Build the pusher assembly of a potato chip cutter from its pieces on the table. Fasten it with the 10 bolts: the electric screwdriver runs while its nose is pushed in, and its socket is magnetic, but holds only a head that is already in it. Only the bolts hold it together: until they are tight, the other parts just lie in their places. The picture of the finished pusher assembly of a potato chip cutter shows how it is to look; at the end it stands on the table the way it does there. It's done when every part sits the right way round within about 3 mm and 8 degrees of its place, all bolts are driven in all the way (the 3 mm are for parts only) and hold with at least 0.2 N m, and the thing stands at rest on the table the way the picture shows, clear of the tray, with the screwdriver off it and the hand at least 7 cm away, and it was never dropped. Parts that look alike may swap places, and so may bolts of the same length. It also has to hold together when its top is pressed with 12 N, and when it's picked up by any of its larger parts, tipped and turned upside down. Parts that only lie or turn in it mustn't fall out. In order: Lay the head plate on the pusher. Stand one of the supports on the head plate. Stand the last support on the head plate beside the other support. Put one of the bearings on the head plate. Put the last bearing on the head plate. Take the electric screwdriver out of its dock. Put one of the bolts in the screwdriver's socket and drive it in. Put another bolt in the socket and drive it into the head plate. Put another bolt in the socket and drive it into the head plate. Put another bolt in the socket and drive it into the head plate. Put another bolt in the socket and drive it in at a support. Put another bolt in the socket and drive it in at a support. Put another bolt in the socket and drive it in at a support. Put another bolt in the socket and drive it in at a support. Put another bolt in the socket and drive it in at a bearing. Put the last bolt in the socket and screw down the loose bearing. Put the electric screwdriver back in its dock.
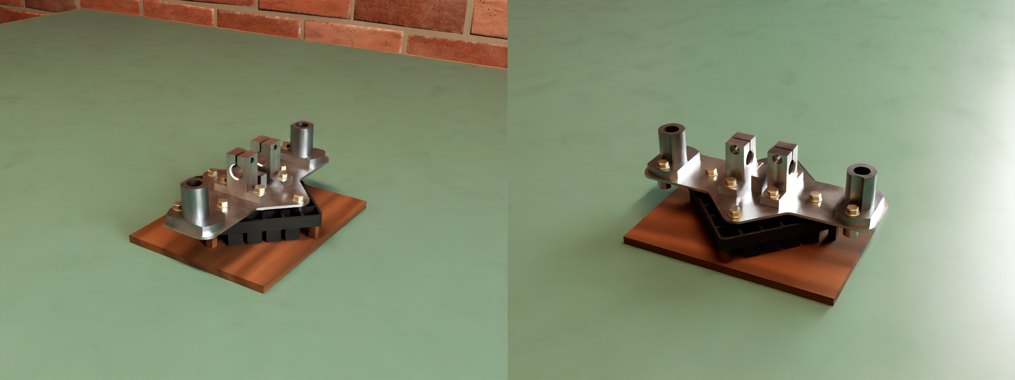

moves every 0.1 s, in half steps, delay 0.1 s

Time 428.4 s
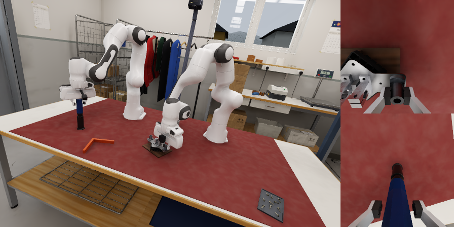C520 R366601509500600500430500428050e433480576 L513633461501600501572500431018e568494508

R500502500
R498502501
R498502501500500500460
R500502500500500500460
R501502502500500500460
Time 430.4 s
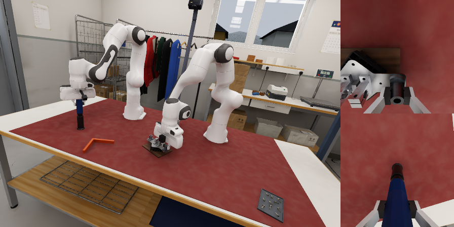C520 R366602509500600500430500428034e432480576 L513633461501600501572500431018e568494508

R500460500
R499446498
R498438499
R498428499
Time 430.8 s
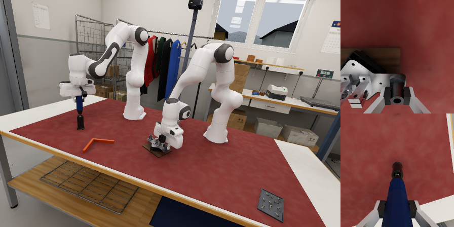C520 R366596509500600500430500428034e438480579 L513633461501600501572500431018e568494508

R499422496e547502518
R501422498
R502432499
R500448500
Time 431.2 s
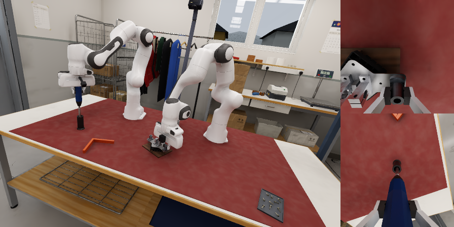C520 R366581509500600500430500428034e447480583 L513633461501600501572500431018e568494508

R500466500
hold
R500494500
hold
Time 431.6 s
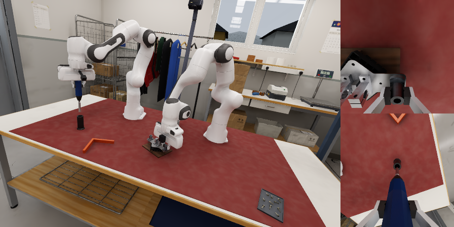C520 R366572509500600500430500428034e450480585 L513633461501600501572500431018e568494508

hold
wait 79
R501496496 L500500500500502500515
R504496486 L500500500500502500511
R509494468500498500500 L500500500500500500500
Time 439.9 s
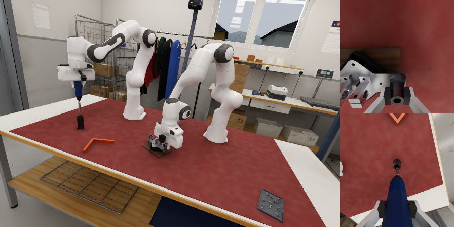C520 R366572509500600500430500428034e450480585 L513633461501600501571500430018e568494508

R515492445500494500500
R522490425500492500500
R530490410500492500500
R536490402500492500500 L500496500
